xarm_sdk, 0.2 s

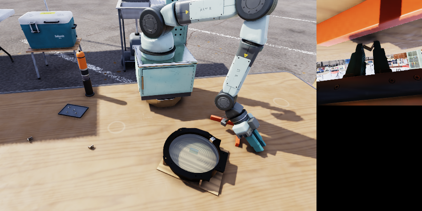R 415 297 24, 58 50 -64, -65 76 1, 20. Camera 814 -186 591, -77 16 -62, 18 98 2
arm.set_servo_cartesian([414.6, 296.6, 24.0, 179.4, 50.2, -140.0])
arm.set_gripper_position(177)

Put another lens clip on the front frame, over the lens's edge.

arm.set_servo_cartesian([414.0, 296.9, 21.4, 179.4, 50.2, -140.0])
arm.set_gripper_position(158)
